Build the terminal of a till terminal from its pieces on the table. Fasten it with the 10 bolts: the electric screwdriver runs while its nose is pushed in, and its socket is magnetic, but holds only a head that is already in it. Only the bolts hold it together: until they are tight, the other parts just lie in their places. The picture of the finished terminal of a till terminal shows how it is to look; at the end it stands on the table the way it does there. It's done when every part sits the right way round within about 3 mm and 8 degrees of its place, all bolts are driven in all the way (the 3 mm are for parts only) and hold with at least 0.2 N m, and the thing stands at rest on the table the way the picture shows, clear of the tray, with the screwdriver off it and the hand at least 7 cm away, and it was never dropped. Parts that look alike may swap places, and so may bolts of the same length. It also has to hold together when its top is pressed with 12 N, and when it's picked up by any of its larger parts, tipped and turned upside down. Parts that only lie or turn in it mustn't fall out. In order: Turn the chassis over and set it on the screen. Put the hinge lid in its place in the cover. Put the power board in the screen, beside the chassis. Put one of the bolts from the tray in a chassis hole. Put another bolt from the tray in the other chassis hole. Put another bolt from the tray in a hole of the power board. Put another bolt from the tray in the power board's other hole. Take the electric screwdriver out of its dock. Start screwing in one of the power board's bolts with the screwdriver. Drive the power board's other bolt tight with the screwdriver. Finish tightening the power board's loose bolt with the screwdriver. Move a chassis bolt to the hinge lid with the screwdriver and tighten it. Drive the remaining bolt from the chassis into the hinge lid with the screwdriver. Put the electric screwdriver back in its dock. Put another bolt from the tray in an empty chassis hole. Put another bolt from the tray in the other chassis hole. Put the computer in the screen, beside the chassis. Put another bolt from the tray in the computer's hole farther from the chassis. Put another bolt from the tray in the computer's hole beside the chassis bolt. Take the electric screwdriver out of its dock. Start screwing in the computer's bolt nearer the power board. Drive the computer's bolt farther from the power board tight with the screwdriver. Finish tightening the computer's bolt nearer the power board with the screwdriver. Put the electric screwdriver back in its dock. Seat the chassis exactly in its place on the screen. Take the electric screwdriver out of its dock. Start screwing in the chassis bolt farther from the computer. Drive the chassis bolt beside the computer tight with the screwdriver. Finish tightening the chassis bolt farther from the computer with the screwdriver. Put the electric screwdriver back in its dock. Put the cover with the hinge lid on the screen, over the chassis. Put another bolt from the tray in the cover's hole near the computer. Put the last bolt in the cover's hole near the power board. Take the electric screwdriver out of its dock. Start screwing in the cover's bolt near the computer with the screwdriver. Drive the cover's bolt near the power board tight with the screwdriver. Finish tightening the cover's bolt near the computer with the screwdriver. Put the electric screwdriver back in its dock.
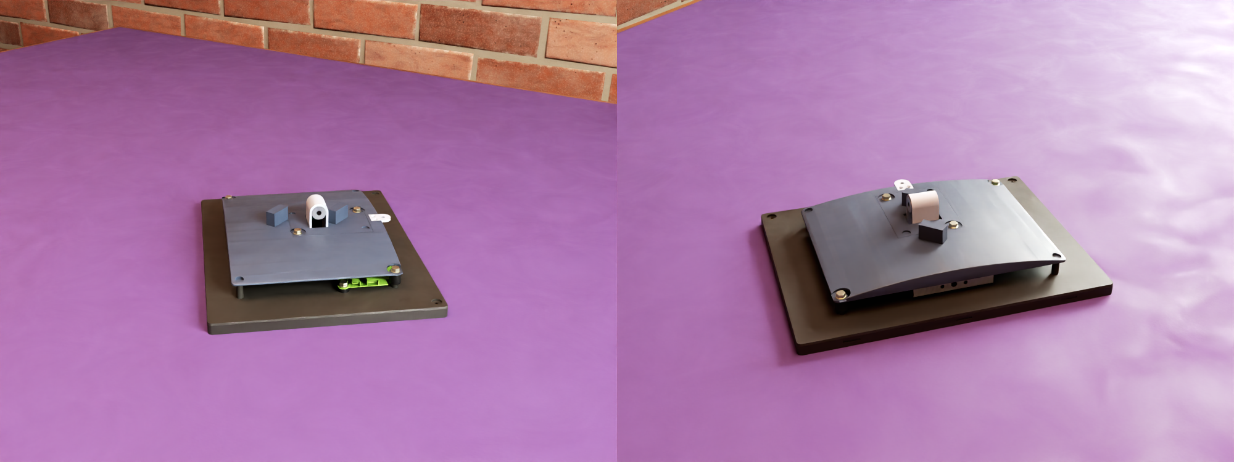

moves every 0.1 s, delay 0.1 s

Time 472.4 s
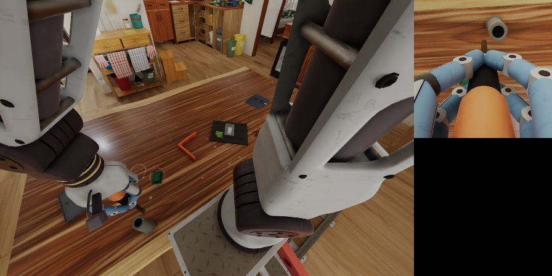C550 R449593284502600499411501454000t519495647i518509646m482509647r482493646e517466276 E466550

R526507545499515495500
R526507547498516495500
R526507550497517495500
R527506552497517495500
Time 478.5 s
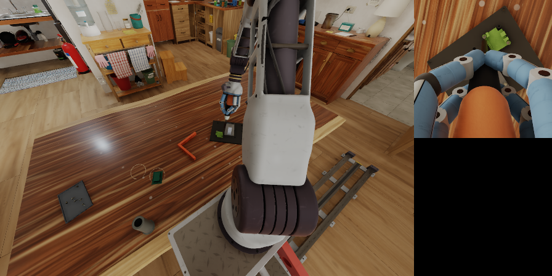C550 R526618397488592463425516564000t519496646i518509646m482508647r482494646e530497349 E466550

R495499491503500498500
R496499494502500498500
R498499497
hold
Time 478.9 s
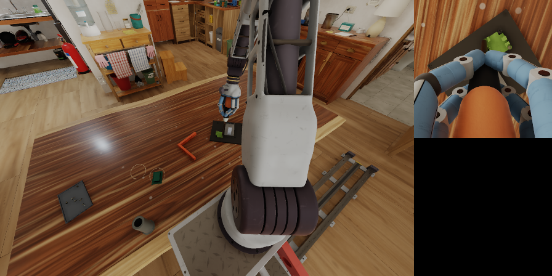C550 R524618394490594466425515564000t519496646i518509646m482508647r482494646e529494347 E466550

hold
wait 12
R500500500
R500502500
R500502500
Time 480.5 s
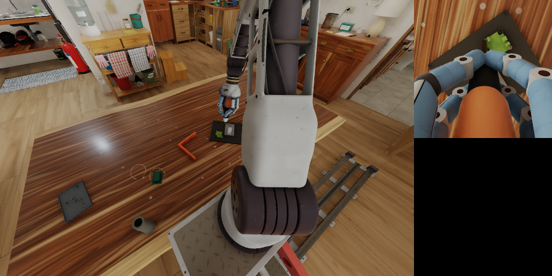C550 R524619394491594467425515564000t519496646i518509646m482508647r482494646e529494347 E466550

R500501500
hold
hold
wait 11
R500499499501499500500
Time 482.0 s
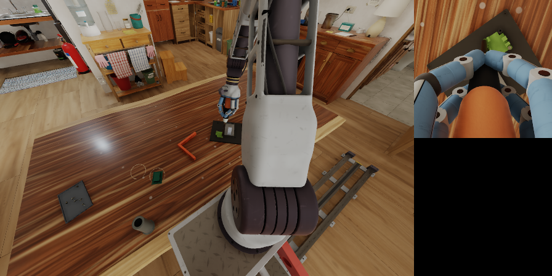C550 R524619394491594467425515564000t519496646i518509646m482508647r482494646e529494347 E466550

hold
hold
R500500501
hold
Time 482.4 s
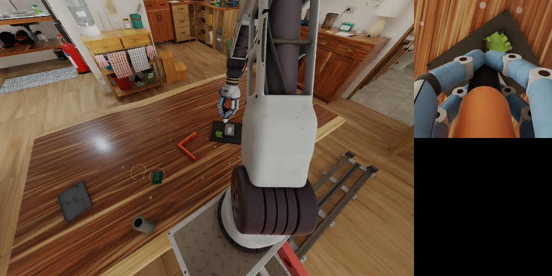C550 R524619393491594467424515564000t519496646i518509646m482508647r482494646e529494347 E466550

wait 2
R499500500
hold
R500500500
hold
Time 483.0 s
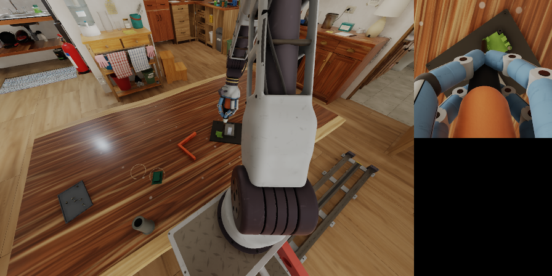C550 R524620393491594467424515564000t519496646i518509646m482508647r482494646e529494347 E466550

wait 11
R499499501
R499498501499499499500
hold
hold
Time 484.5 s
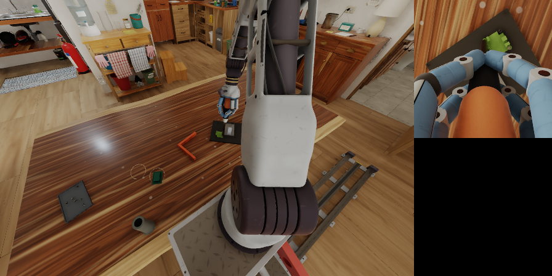C550 R524619394492594466424516563000t519496646i518509646m482508647r482494646e528495347 E466550

hold
hold
hold
R499500501
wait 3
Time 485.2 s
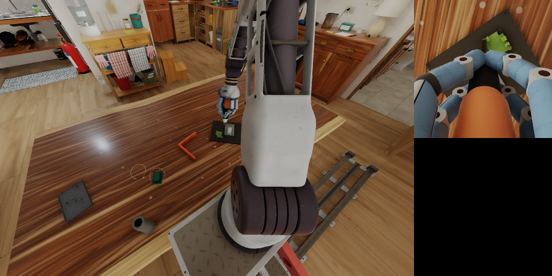C550 R524620394492594466424516563000t519496646i518509646m482508647r482494646e528495348 E466550

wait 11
R500500500
hold
R500499500
hold
hold
hold
hold
hold
hold
hold
R500501501
R500503501
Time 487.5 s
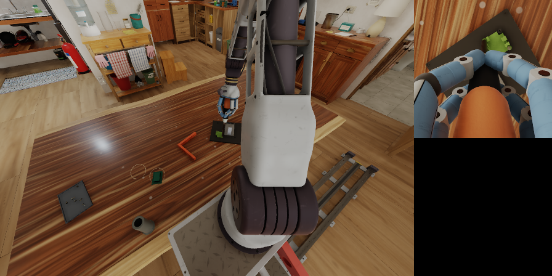C550 R524620394492594466424516563000t519496646i518509646m482508647r482494646e528495348 E466550

R500502500
hold
hold
hold
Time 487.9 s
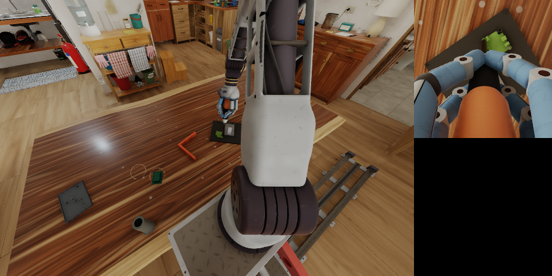C550 R524621394492594466424516563000t519496646i518509646m482508647r482494646e528495348 E466550

hold
hold
hold
hold
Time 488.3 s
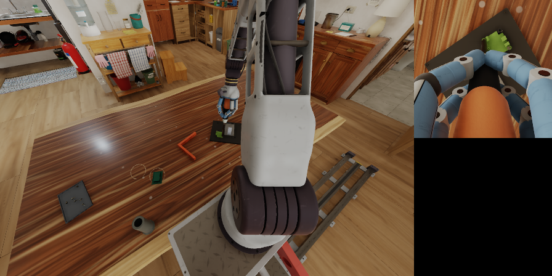C550 R524621394492594466424516563000t519496646i518509646m482508647r482494646e528495348 E466550

hold
hold
hold
hold
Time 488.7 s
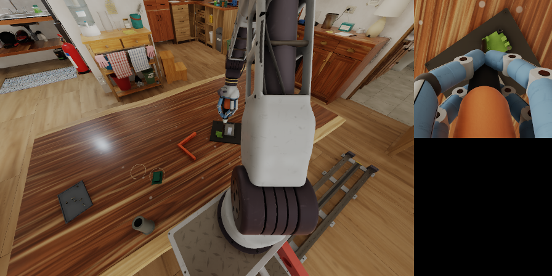C550 R524621394492594466424516563000t519496646i518509646m482508647r482494646e528495348 E466550

hold
R500500499501500500500
R499500497502500499500
R499499495503500499500
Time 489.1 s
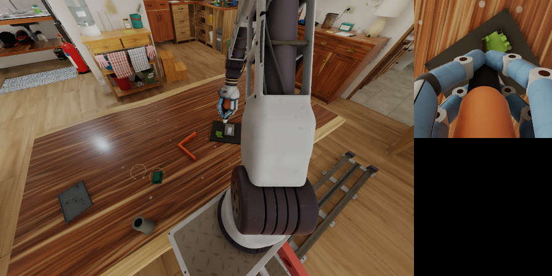C550 R524621394492594467424516563000t519496646i518509646m482508647r482494646e528495348 E466550

R498499494504500499500
R498498492505500499500
R498498491506500498500
R498498490507500498500
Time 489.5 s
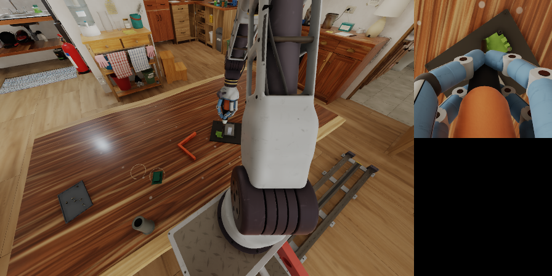C550 R523620391494596474424513564000t519496646i518509646m482508647r482494646e527491343 E466550

R497497490507500498500
R497497490508500498500
R497498490508500498500
R498498490508500498500
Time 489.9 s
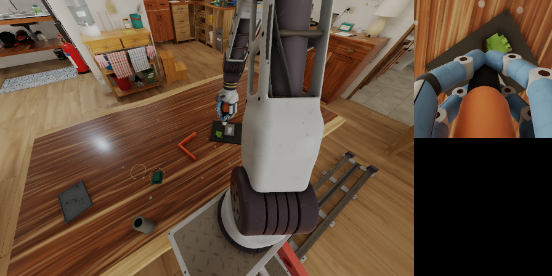C550 R522619387497599484424508565000t519496646i518509646m482508647r482494646e526485336 E466550

R498499491507500498500
R499499492507500498500
R499499493506500498500
R499500494505500499500
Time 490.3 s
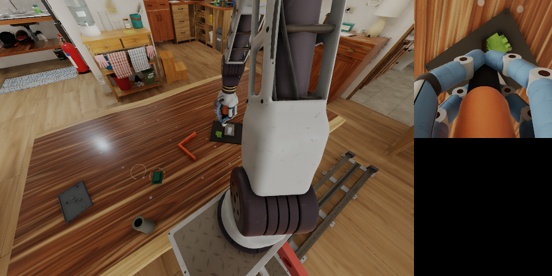C550 R521619384499600493425504566000t519496646i518509646m482508647r482494646e525482331 E466550

R498500496504500499500
R499500497504500499500
R499500498
R500500499
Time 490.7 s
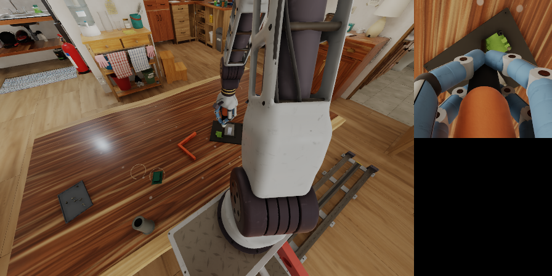C550 R520619382500600499425501566000t519496646i518509646m482508647r482494646e524480328 E466550

hold
hold
hold
hold
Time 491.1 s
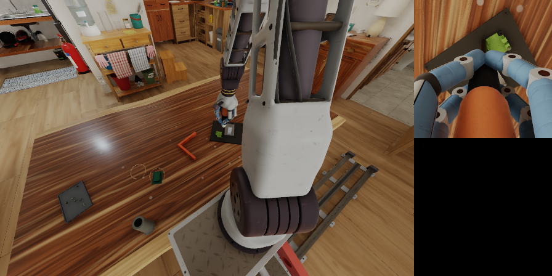C550 R520619382500600499425501566000t519496646i518509646m482508647r482494646e524480328 E466550

R500499500
hold
hold
hold
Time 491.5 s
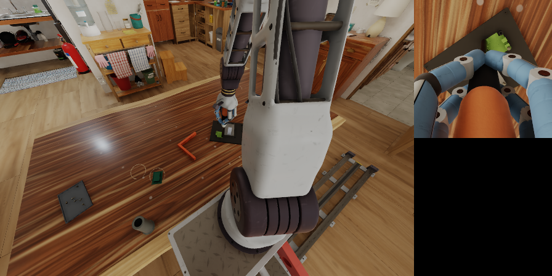C550 R520619382500600499425501566000t519496646i518509646m482508647r482494646e524480327 E466550

hold
hold
hold
hold
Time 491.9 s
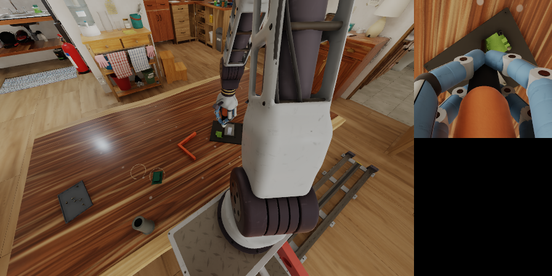C550 R520619382500600499425501566000t519496646i518509646m482508647r482494646e524480327 E466550

hold
hold
hold
hold
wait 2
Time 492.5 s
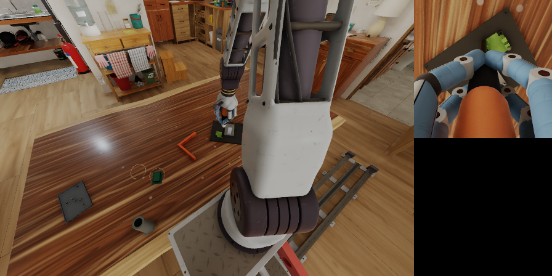C550 R520619382500600499425501566000t519496646i518509646m482508647r482494646e524480327 E466550

hold
hold
hold
hold
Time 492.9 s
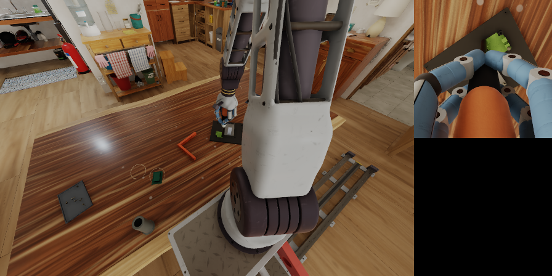C550 R520619382500600499425501566000t519496646i518509646m482508647r482494646e524480327 E466550

hold
hold
hold
hold
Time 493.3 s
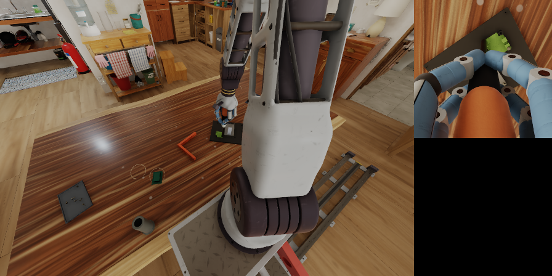C550 R520619382500600499425501566000t519496646i518509646m482508647r482494646e524480327 E466550

hold
hold
hold
R500499501
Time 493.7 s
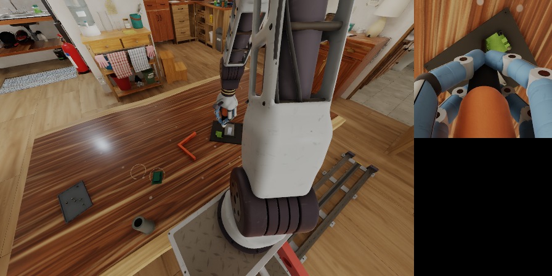C550 R520619382500600499425501566000t519496646i518509646m482508647r482494646e524480327 E466550

R500499502
hold
hold
hold
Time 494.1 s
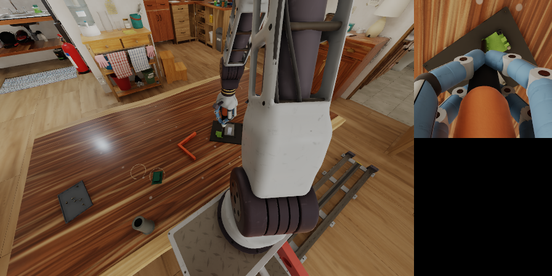C550 R520619383500600499425501566000t519496646i518509646m482508647r482494646e524480328 E466550

hold
hold
hold
hold
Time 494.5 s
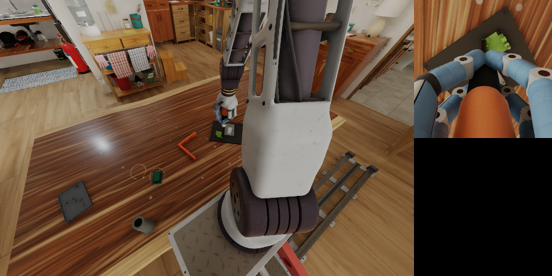C550 R520619383500600499425501566000t519496646i518509646m482508647r482494646e524480328 E466550

hold
hold
hold
hold
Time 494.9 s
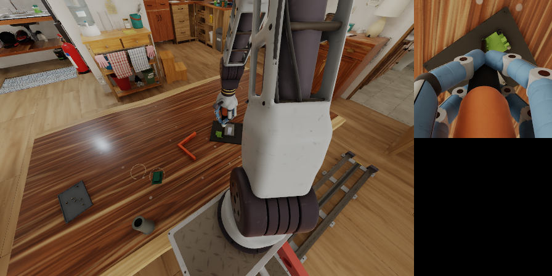C550 R520619383500600499425501566000t519496646i518509646m482508647r482494646e524480328 E466550

hold
hold
hold
hold
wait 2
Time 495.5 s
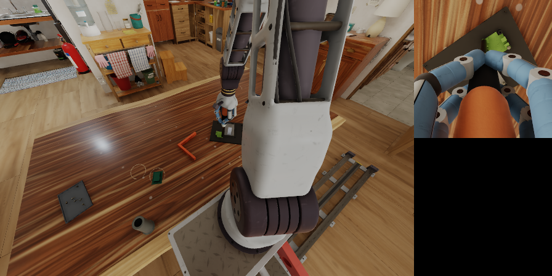C550 R520619383500600499425501566000t519496646i518509646m482508647r482494646e524480328 E466550

hold
hold
hold
hold
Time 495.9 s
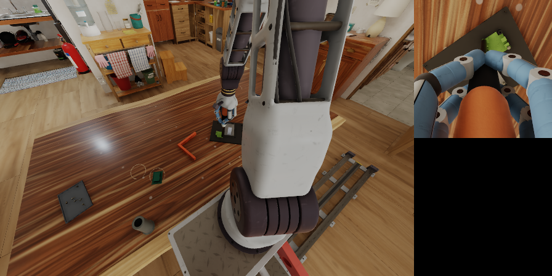C550 R520619383500600499425501566000t519496646i518509646m482508647r482494646e524480328 E466550

R500500500
hold
R500499500
hold
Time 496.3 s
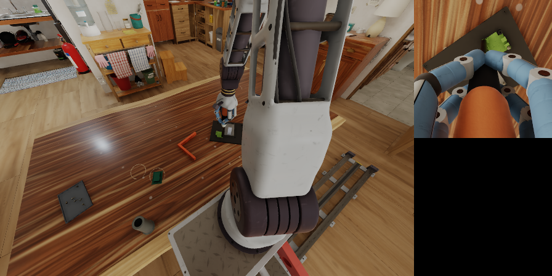C550 R520619383500600499425501566000t519496646i518509646m482508647r482494646e524480328 E466550

hold
hold
hold
hold
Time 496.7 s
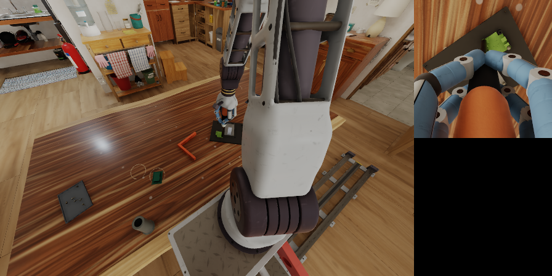C550 R520619383500600499425501566000t519496646i518509646m482508647r482494646e524480328 E466550

hold
hold
R500502500
R500504500
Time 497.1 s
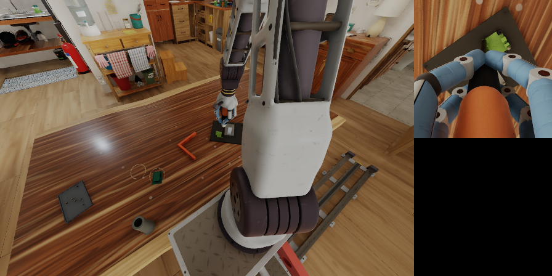C550 R520619383500600499425501566000t519496646i518509646m482508647r482494646e524480328 E466550

R500504500
hold
hold
hold
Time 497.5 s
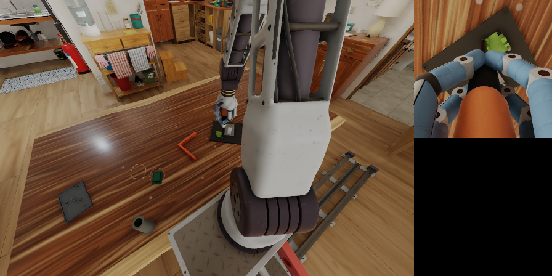C550 R520620383500600499425501566000t519496646i518509646m482508646r482494646e524481328 E466550

hold
hold
hold
hold
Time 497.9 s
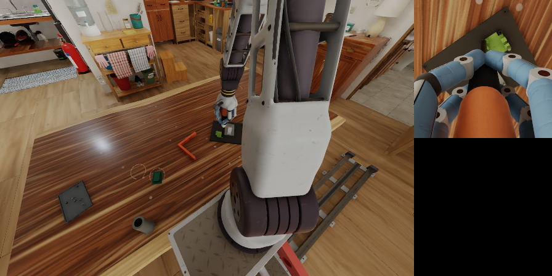C550 R520620383500600499425501566000t519496646i518509646m482508646r482494646e524481329 E466550

hold
hold
hold
hold
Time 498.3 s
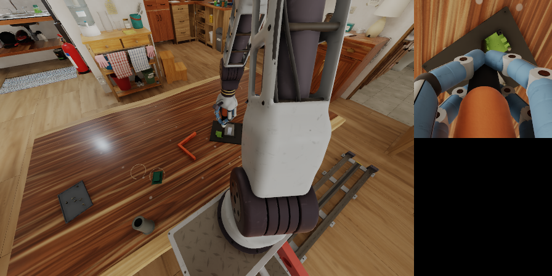C550 R520620383500600499425501566000t519496646i518509646m482508646r482494646e524481329 E466550

hold
hold
hold
hold
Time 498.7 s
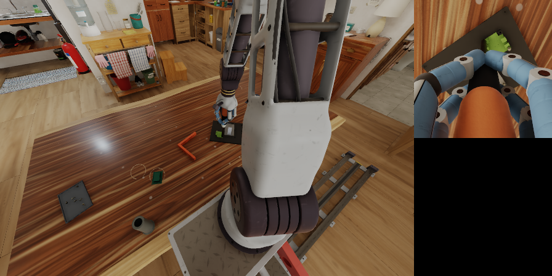C550 R520620383500600499425501566000t519496646i518509646m482508646r482494646e524481329 E466550

hold
hold
hold
hold
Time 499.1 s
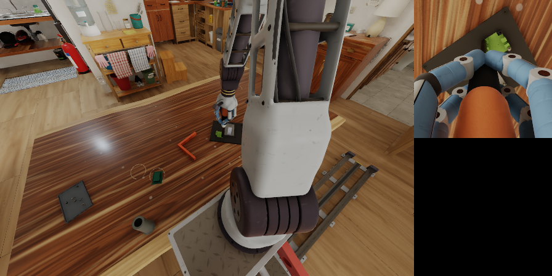C550 R520620383500600499425501566000t519496646i518509646m482508646r482494646e524481329 E466550

hold
hold
hold
hold
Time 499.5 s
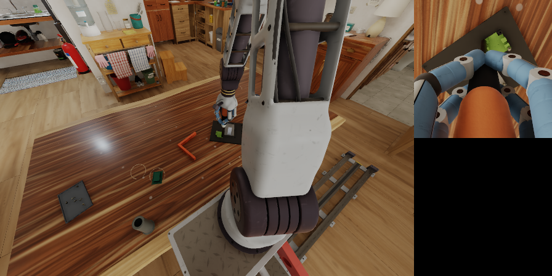C550 R520620383500600499425501566000t519496646i518509646m482508646r482494646e524481329 E466550

R501500499
R501499499
R500499500
hold
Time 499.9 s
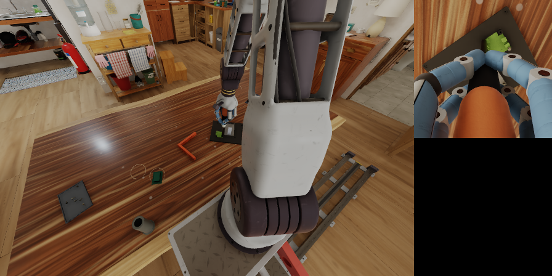C550 R521619383500600499425501566000t520496646i518509646m482508646r482494646e524480328 E466550

hold
hold
hold
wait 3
R502501500501500501500
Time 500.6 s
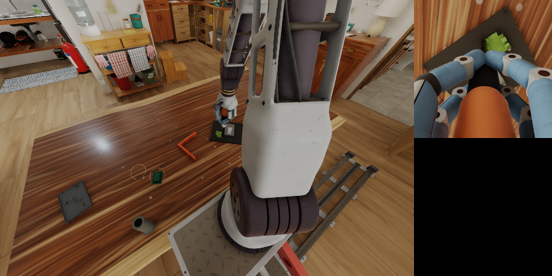C550 R521619383500600499425501566000t520496646i518509646m482508646r482494646e524480328 E466550

R504501500501500503500
R508501499501500506500
R511502498502500508500
R515502496503500511500
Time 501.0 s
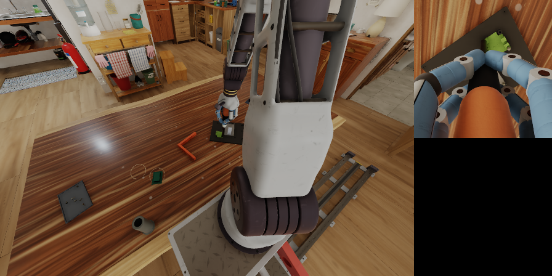C550 R523620382494600500425496566000t520496646i518509646m482508646r482494646e528480328 E466550

R518503496503500513500
R519505496503500514500
R518506496503500514500
R517507497503500513500
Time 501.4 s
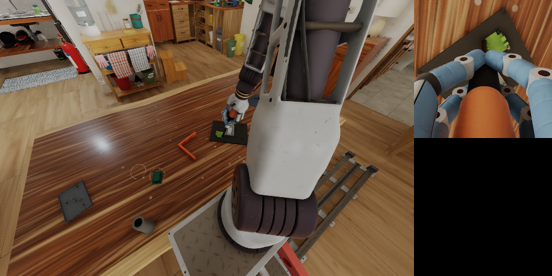C550 R529621381475597504427479565000t520496646i518509646m482508646r482494646e538481328 E466550

R515507498503500511500
R512506499502500508500
R508505499502500506500
R506502499
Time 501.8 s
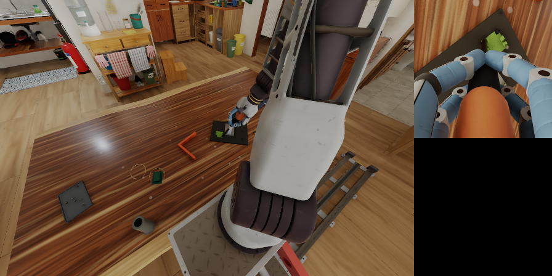C550 R534622380460592507432465564000t520496646i518509646m482508646r482494646e545484331 E466550

R504497498
R504491499
R505487498
R506487498
